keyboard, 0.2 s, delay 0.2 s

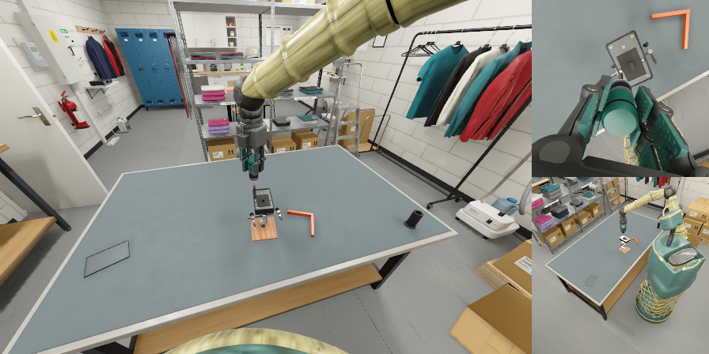R -44 333 514, 0 100 1, 82 1 -57, 32. Base. Head 11 36. Camera 708, 0 59 81, 100 0 0

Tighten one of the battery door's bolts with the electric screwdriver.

> f4 w1 x22
